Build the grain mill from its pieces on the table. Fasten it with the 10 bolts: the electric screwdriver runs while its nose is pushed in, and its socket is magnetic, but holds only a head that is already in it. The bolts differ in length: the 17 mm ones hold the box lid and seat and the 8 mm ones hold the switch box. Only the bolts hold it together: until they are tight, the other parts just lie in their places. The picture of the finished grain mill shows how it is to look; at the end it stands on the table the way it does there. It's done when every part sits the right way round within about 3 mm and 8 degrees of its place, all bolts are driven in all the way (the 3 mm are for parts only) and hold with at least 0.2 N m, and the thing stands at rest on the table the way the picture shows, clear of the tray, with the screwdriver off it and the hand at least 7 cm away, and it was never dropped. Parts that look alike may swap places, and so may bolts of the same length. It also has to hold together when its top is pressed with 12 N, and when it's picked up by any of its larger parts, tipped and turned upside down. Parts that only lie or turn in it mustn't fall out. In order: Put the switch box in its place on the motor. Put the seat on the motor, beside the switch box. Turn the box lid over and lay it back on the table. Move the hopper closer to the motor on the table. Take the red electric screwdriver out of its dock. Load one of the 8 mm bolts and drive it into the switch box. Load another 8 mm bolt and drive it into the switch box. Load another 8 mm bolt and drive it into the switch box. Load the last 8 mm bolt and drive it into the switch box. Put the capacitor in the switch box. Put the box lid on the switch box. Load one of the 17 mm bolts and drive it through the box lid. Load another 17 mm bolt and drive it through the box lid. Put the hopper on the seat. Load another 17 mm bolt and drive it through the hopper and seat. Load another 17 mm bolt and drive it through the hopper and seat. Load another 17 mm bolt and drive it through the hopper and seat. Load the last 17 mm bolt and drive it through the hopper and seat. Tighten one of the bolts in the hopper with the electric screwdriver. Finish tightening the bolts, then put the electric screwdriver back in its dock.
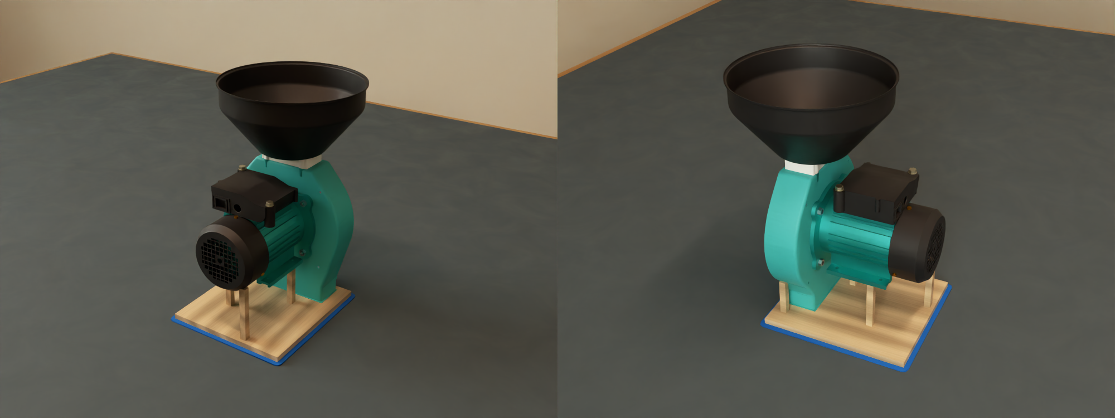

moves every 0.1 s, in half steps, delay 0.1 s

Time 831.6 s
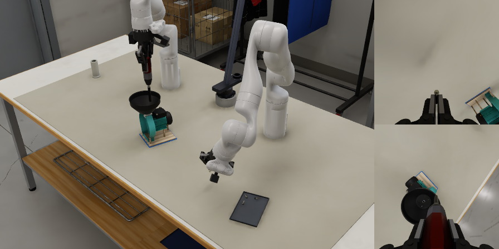C533 R457684629502600501472501404030e452621705 L511756569476580556409462515002e558635573

R542536480 L461490549504548548500
R530532487 L462488547502546549500
R515524493 L464486546501544551500
R506516497 L464486546499542552500
R500510500 L464486546499540555500
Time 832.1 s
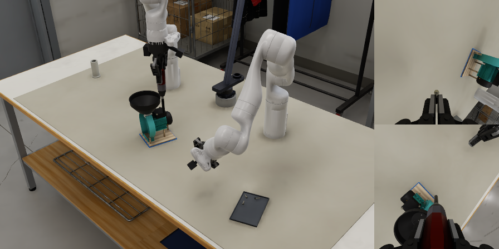C533 R468693624502600501472501404030e456623701 L501753581471567569448429547002e563642566

L462486547499538555500
L464488549499536555500
L464488549499534558500
L464490546498530559500
L464490549497528561500
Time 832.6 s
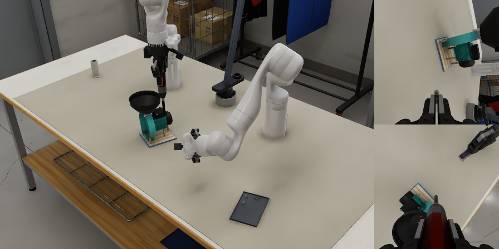C533 R468695624502600500472501404030e456623701 L491749594467552579506418557002e568652559

L463488550497528561500
L462488547495526562500
L461486549495524562500
L461484546494520564500
L461486546495518565500
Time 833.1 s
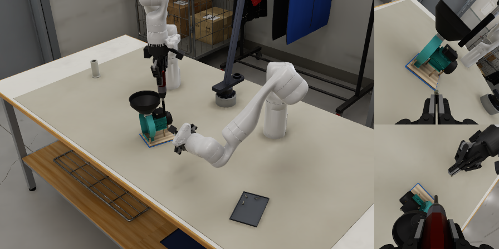C533 R468695624502600500472501404030e456623701 L480746607463535586561440551002e571668551

L462488547495516565500
L467490543495512559500
L471490539495510554500
L475492529496506544500
L479494524498504531500
